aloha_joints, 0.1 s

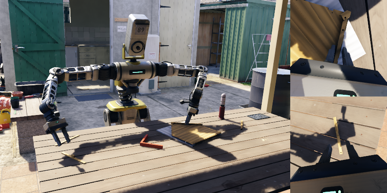R joints 73 92 -99 77 -42 42 -70, 419 -552 70, 56 29 -78, 46 -89 1, 45. L joints 82 72 -107 115 -87 66 -82, 332 277 34, -13 -23 -96, -86 51 0, 23. Torso joints 367. Base. Camera 1764 -756 666, -87 43 -25, 44 90 3
[1.437, 1.265, -1.861, 2.002, -1.511, 1.159, -1.426, 0.21, 1.274, 1.603, -1.735, 1.350, -0.741, 0.728, -1.217, 0.41, 0.367, 0.000, 0.000, 0.000]

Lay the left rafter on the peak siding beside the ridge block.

[1.438, 1.263, -1.860, 2.003, -1.512, 1.159, -1.424, 0.21, 1.274, 1.598, -1.734, 1.345, -0.748, 0.733, -1.208, 0.41, 0.367, 0.000, 0.000, 0.000]
